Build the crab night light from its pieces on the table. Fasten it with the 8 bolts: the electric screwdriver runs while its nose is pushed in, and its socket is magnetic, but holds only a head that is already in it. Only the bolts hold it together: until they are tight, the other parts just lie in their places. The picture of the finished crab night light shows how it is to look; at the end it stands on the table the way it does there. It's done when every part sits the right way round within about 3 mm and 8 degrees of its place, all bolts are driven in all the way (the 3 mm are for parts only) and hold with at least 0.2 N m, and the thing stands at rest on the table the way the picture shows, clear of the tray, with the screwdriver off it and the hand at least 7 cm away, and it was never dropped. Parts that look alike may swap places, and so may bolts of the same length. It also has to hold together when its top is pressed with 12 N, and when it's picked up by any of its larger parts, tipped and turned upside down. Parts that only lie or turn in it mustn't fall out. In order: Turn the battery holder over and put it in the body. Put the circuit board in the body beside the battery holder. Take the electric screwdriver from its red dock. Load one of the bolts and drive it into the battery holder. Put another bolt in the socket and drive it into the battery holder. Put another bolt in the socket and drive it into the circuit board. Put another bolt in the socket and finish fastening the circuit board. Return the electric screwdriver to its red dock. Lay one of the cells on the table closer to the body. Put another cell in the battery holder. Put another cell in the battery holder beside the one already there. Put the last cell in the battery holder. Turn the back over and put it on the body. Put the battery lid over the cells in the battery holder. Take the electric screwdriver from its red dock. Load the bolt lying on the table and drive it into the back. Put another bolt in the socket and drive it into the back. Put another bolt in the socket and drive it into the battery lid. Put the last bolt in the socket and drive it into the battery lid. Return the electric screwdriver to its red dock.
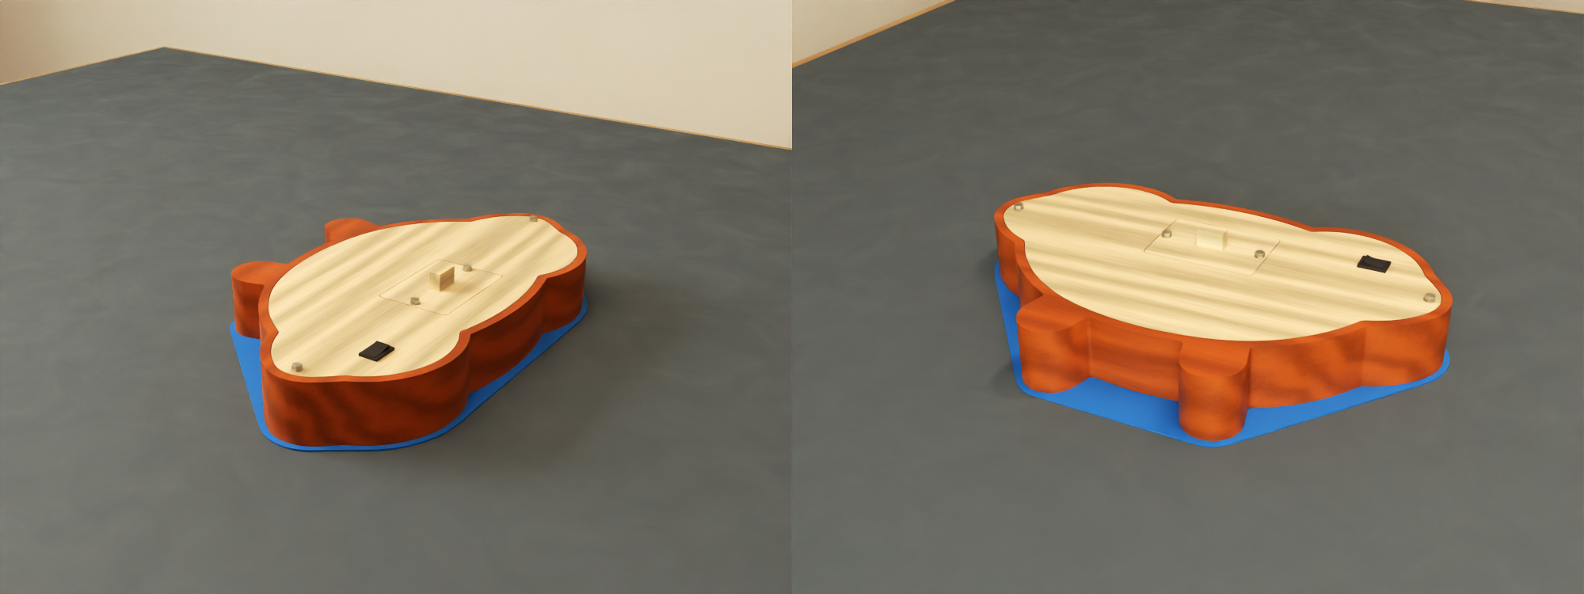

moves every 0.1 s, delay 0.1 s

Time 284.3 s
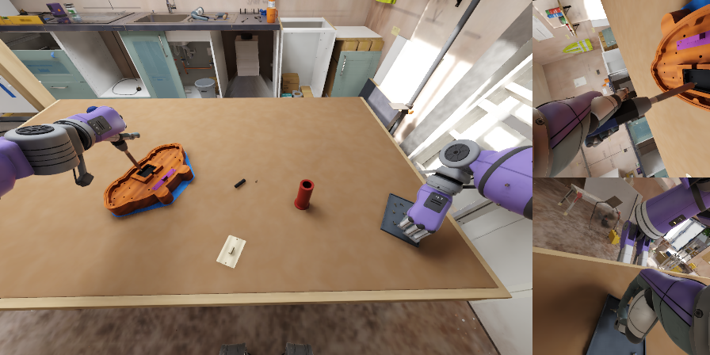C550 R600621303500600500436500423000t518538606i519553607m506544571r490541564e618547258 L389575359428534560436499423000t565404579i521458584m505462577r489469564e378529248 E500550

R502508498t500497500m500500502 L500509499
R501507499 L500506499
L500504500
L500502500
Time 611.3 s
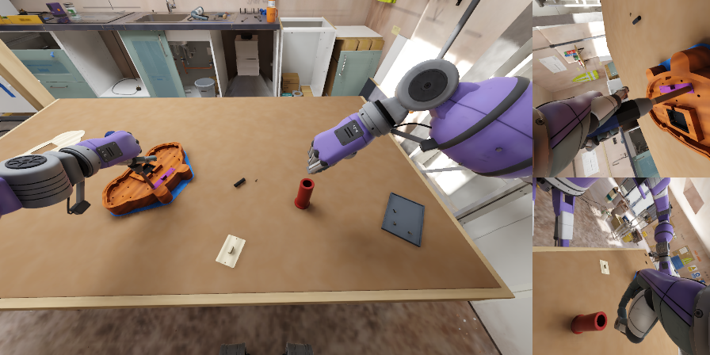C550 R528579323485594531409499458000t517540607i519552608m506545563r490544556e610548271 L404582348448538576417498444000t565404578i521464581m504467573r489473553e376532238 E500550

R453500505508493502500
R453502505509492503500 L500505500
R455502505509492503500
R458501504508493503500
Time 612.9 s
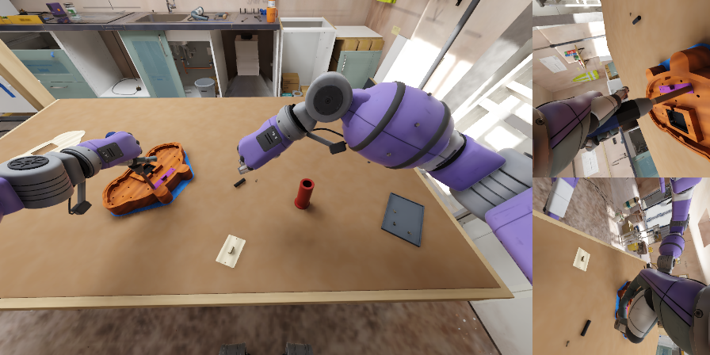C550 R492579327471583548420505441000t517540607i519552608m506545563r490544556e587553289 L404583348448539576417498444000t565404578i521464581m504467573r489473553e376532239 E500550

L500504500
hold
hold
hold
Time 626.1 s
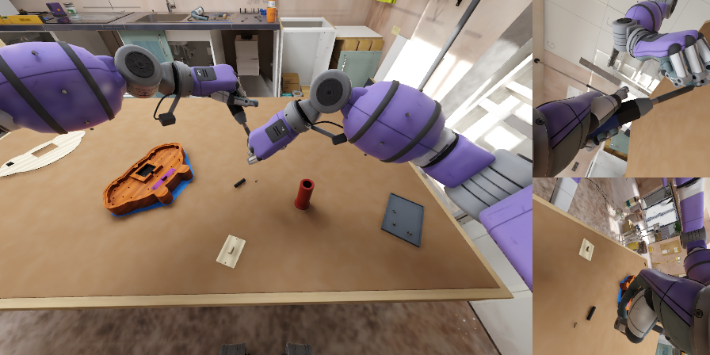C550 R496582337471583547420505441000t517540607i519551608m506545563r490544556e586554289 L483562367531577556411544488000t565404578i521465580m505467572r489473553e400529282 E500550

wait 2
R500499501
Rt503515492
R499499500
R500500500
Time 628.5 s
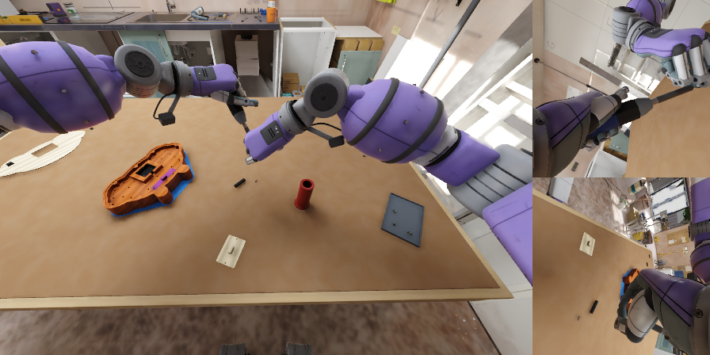C550 R496582337482581555415515449000t518540607i519552608m506545563r490544556e586552290 L483562367531577556411544488000t565404578i521465580m505467572r489473552e400529282 E500550

R499500500505508494500
R499500500506508494500
R499500500506509494500
R499500499505508494500
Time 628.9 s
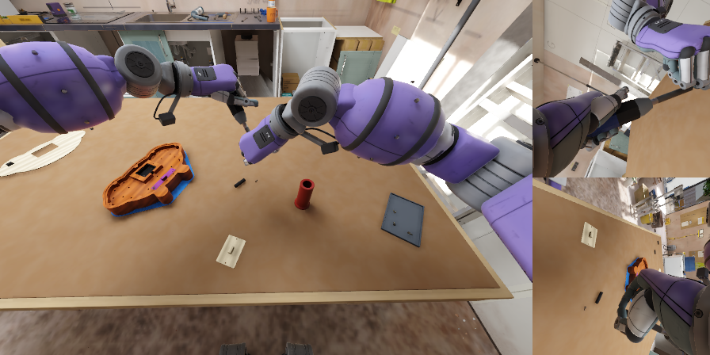C550 R496582338497577563411527462000t518540607i519552608m506545563r490544556e585550292 L483562367531577556411544488000t565404578i521465580m505467572r489473552e400529282 E500550

R499500499505508493500
R499500499505508493500
R499500499504507495500
hold
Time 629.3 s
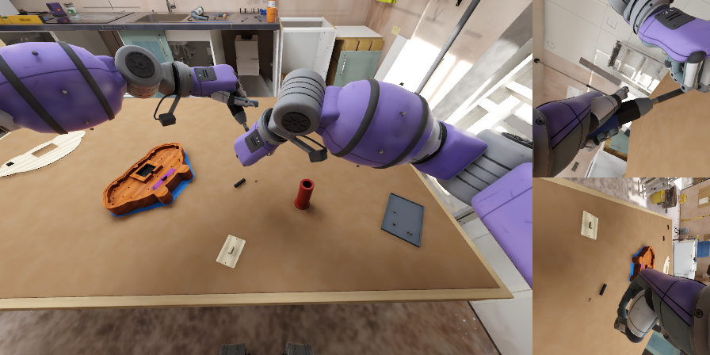C550 R496582338511572568411537475000t518540607i519552608m506545563r490544556e580549294 L483562367531577556411544488000t565404578i521464580m505467572r489473553e399529282 E500550

R500500500501501499500
hold
hold
hold
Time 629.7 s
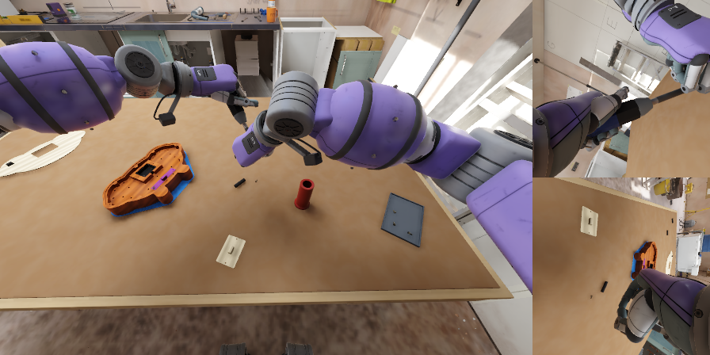C550 R496582338517570570411541480000t518540607i519552608m506545563r490544556e579549295 L483562367531577556411544488000t565404578i521464580m505467572r489473553e399529282 E500550

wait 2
Rt502512493i503486488
Rt502509495i503489491m500500499
Rt501506497i502491493
Rt501504498i502492494
Rt501503498i502494495
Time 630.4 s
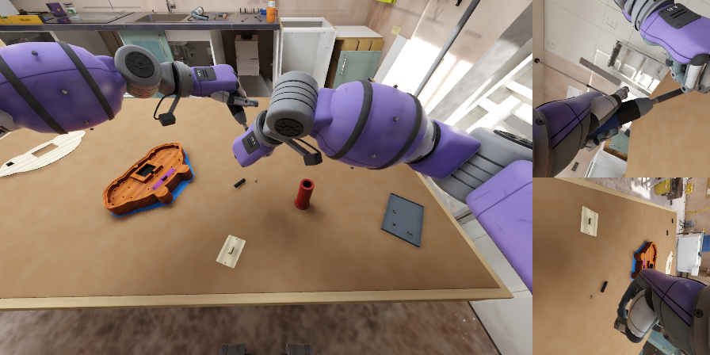C550 R497582338517570570411541480000t518540607i519552608m506545562r490544556e579549295 L483562367531577556411544488000t565404578i521464580m505467572r489473553e399529282 E500550

Ri501495496m500500501r500499500
Rt500502499i501496497m500499502r500499501
Rm500499503r500499502
Ri500497498m500499504r500499503
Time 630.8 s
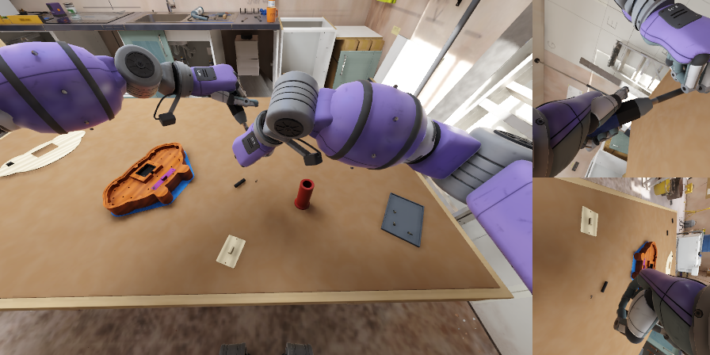C550 R497582338517570570411541480000t518539607i519551608m506545563r490543557e579549295 L483562367531577556411544488000t565404578i521464580m505467572r489473553e399529282 E500550

Rt500502499i500498499m500500504r500499503
Rm500500504r500499503
hold
Rm500500502r500499502
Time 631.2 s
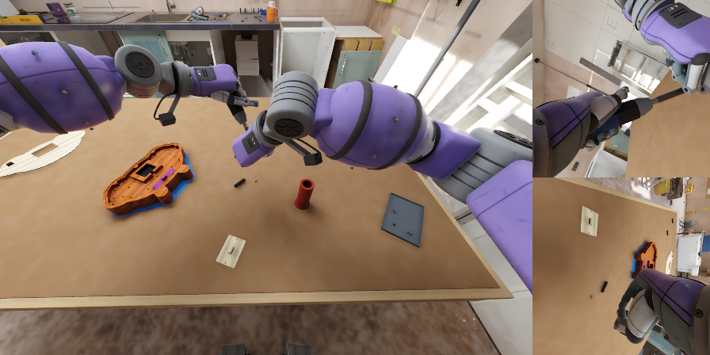C550 R496582338517570570411541480000t518539607i519551608m506544568r490541560e579549295 L483562367531577556411544488000t565404578i521464580m505467572r489473552e399529282 E500550

Rm500500502
Rr500500502
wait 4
Rm500500501
hold
L499498500
L496493504
L491488508
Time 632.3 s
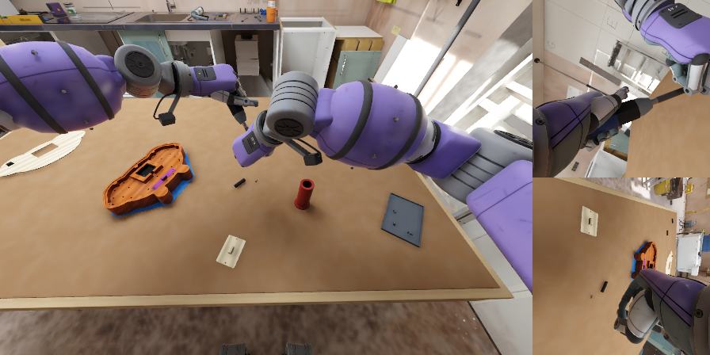C550 R497582338517570570411541480000t517539607i519551608m507544571r490541563e579549295 L483562367531577556411544488000t565404578i521464580m505467572r489473552e399529282 E500550

L488487509500500501500
R500501500 L486488509501499502500
L481493506502496504500
R500500499 L475498503504494507500
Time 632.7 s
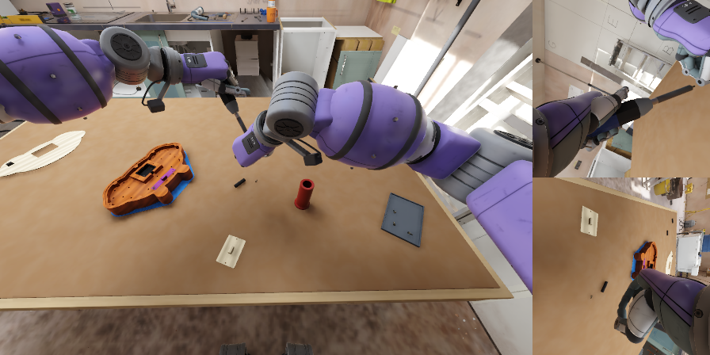C550 R497582338517570570411541480000t518539607i519551608m507544571r490541563e579549295 L477557371528577558410542488000t565404578i521464580m505467572r489473552e400528282 E500550

R499496495 L467503499506492509500e485484484
R499491491 L462506496506490511500
R502489490 L461508495507489512500
R507489492 L462509496507490512500
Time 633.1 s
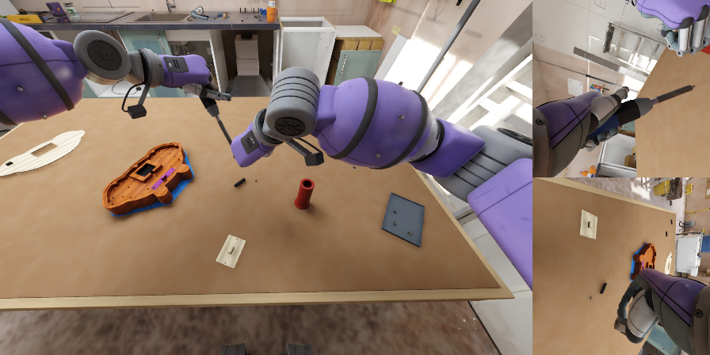C550 R499580335517570570411541480000t518539607i519551608m507544571r490541563e582549294 L464559371509574567407531479000t565404578i521465580m505467572r489473552e397523276 E500550

R515490495 L465509497506491511500
R522490497 L469508497505492510500
R528489497 L471507497505492510500
R534487497e530489484 L466508497506490512500
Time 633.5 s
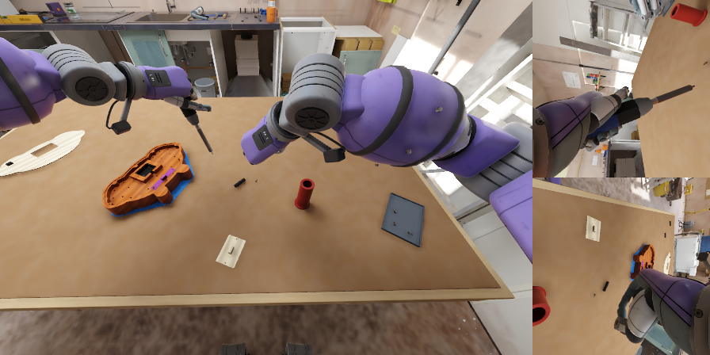C550 R504575333516570570411541480000t518539607i519551608m507544571r490541563e585546293 L446562370489566574407518469000t565404578i521464580m505467572r489473552e389515269 E500550

R535486497 L463508497507489512500
R533487496 L459510498508489512500
R527490496 L460511498508489513500
R519493497 L461509498508489513500
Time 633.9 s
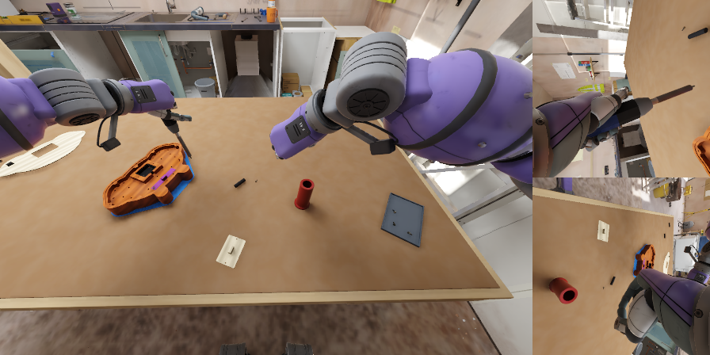C550 R518569332516570570411541480000t518539607i519551608m507544571r490541563e597542285 L428566369466554577410506456000t565404578i521464580m505467572r489474552e384524262 E500550

R512495498 L465509497507491511500
L472511498505493509500
L482513499503495506500
L492514499
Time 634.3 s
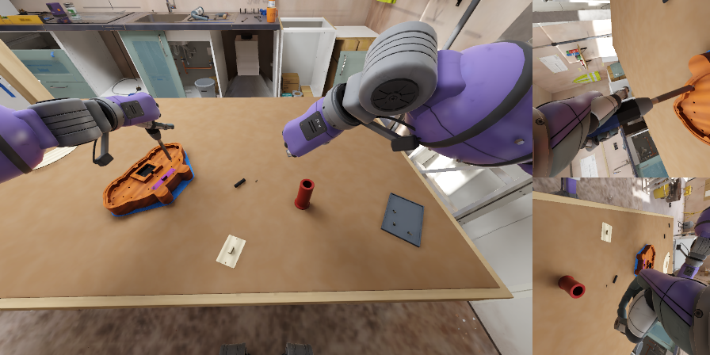C550 R522568331516570570411541480000t518539607i519551608m507544571r490541563e602541282 L414570369449540576416497445000t565404578i521464580m505467572r489474552e381531257 E500550

L497514499
L500511500
L501508500500500500500
hold
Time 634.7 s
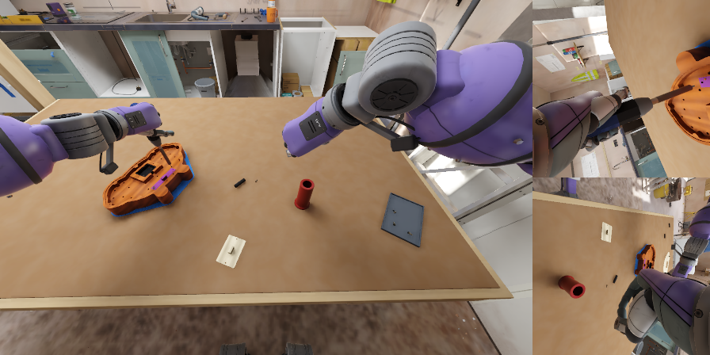C550 R522568331517570570411541480000t518539607i519551608m507544571r490541563e602541282 L412576368448539576417497444000t565404578i521464580m505467572r489474552e382533257 E500550

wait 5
L500500499
hold
hold
hold
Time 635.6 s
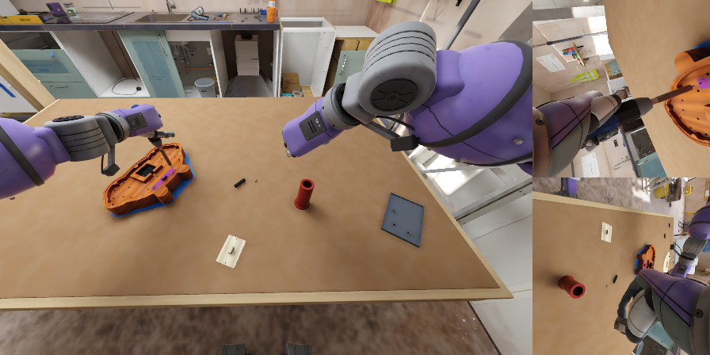C550 R522568331517570570411541480000t518539607i519551608m507544571r490541563e602541282 L412577368448539576417497444000t565404578i521464580m505467572r489474552e382534257 E500550

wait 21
L501502499
L500504499
L500505499
L500504499
L500502499
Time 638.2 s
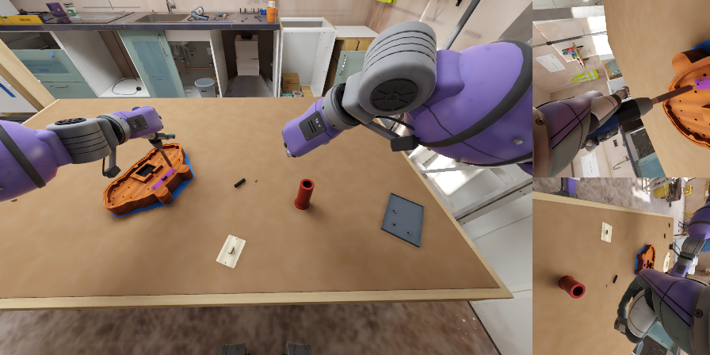C550 R522568331517570570411541480000t518539607i519551608m507544571r490541563e602541282 L412578368448539576417497444000t565404578i521464580m505467572r489474552e382535257 E500550

R501500500
L500501499
R500500500 L500501500
L500502500
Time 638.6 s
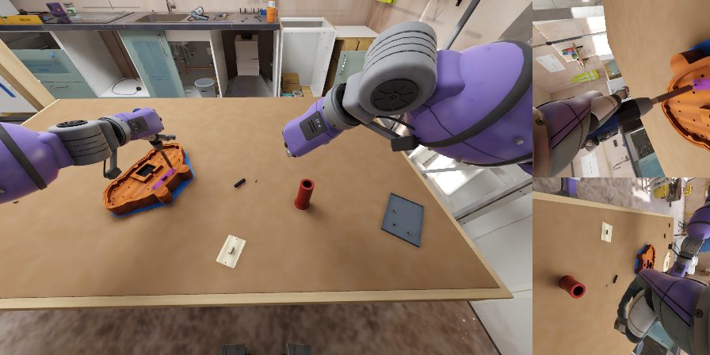C550 R523568331517570570411541480000t518539607i519551608m507544571r490541563e602541282 L412579368448539576417497444000t565404578i521464580m505467572r489474552e382535257 E500550

L500502500
L500503499
hold
hold
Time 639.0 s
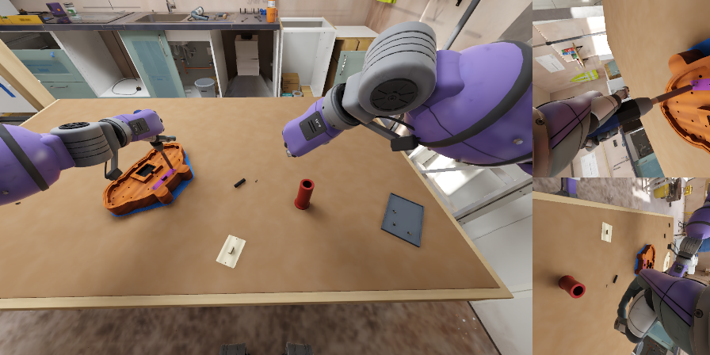C550 R523568331517570570411541480000t518539607i519551608m507544571r490541563e602541282 L412580368448539576417497444000t565404578i521464580m505467572r489474552e382536257 E500550

L500500500
hold
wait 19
L500501500
L500502500
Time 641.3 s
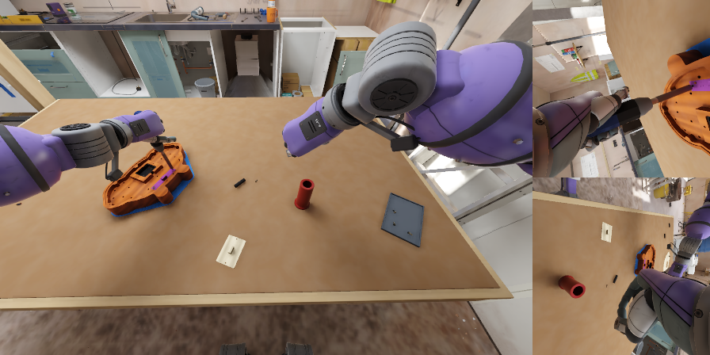C550 R522568331517570570411541480000t518539607i519551608m507544571r490541563e602541282 L412581368448539576417497444000t565404578i521464580m505467572r489474552e382536257 E500550

L500503500
L500503500
L500504500
L500506500
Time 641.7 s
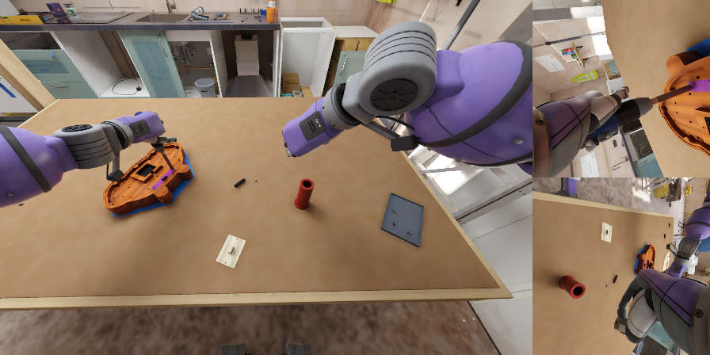C550 R522568331517570570411541480000t518539607i519551608m507544571r490541563e602541282 L412581368448539576417497444000t565404578i521464580m505467572r489474552e382536257 E500550

L500507500
L500506500
hold
L500505500
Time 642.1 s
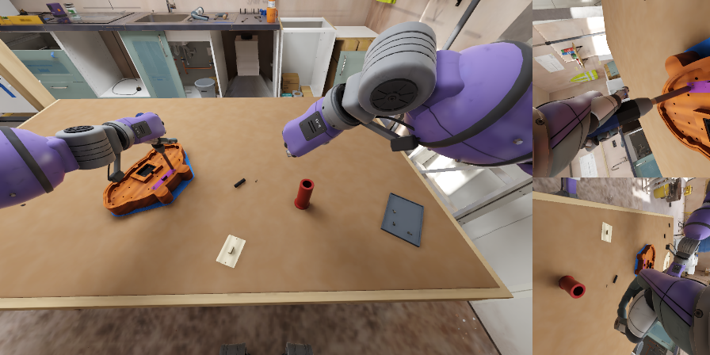C550 R522568331517570570411541480000t518539607i519551608m507544571r490541563e602541282 L412582368448539576417497444000t565404578i521465580m505467572r489474552e382537258 E500550

hold
hold
L499505499
hold
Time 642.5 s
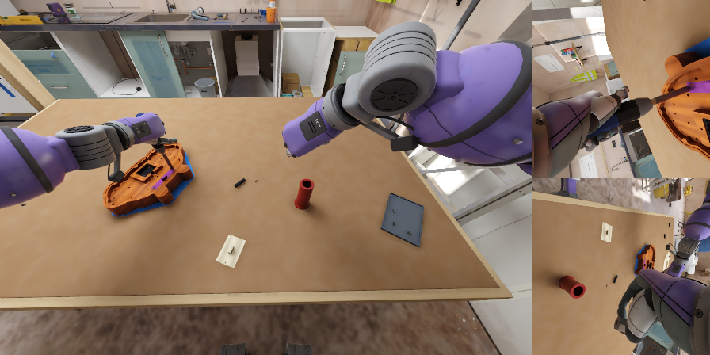C550 R522568331517570570411541480000t518539607i519551608m507544571r490541563e602541282 L412582368448539576417497445000t565404578i521465580m505467572r489474552e382537258 E500550

L500505500
hold
hold
hold
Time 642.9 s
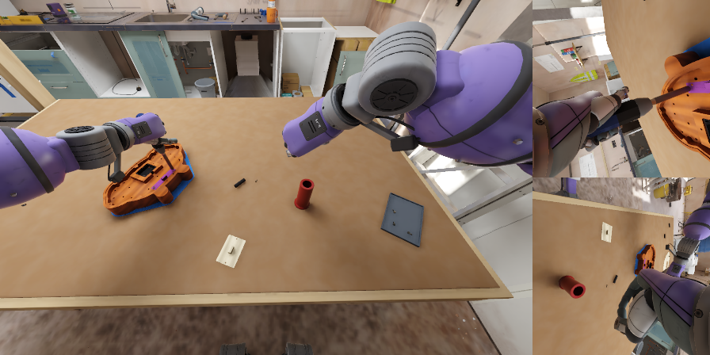C550 R522568331517570570411541480000t518539607i519551608m507544571r490541563e602541282 L412583368448540576417497444000t565404578i521465580m505467572r489474552e382537258 E500550

hold
hold
hold
hold
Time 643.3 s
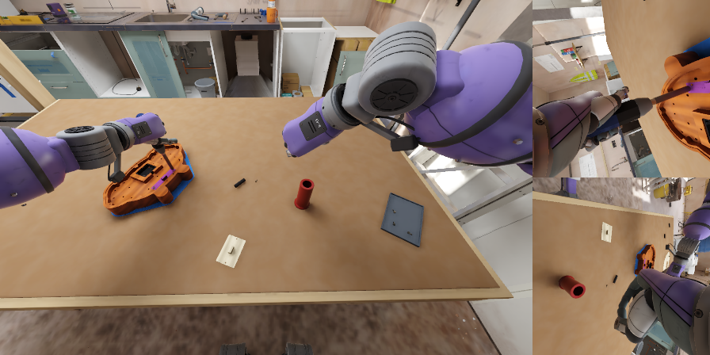C550 R522568331517570570411541480000t518539607i519551608m507544571r490541563e602541282 L412583368448540576417497444000t565404578i521465580m505467572r489474552e382537258 E500550

hold
hold
hold
L500505500
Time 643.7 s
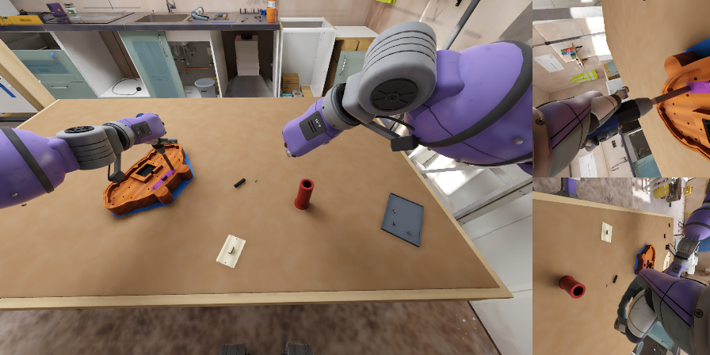C550 R522568331517570570411541480000t518539607i519551608m507544571r490541563e602541282 L412583368448540576417497444000t565404578i521465580m505467572r489474552e382537258 E500550

hold
hold
L499505499
hold
